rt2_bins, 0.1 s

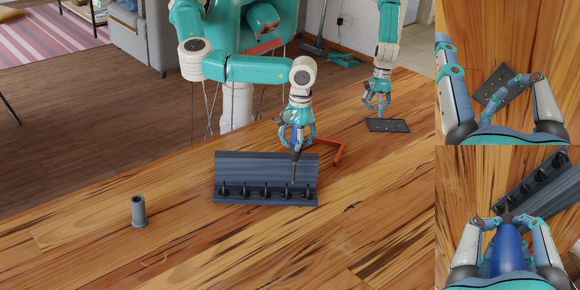R 546 -322 968, 0 0 -100, -75 66 0, 28, tips 0 -20 123, 20 0 123, 0 21 123, -21 0 122. L 472 233 836, 6 -18 -98, -74 -67 7, 5, tips 0 9 111, 97 0 108, 0 -9 111, -96 0 109. Base. Camera 1241 -1269 1702, -62 57 -54, 68 73 0

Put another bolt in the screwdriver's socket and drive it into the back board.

0 127 128 121 128 128 128 228 128 128 128 128 128 128 128 128 128 128 128 128 132 145 124 137 132 134 246 128 128 128 128 128 128 128 128 128 128 128 128 128 128 128
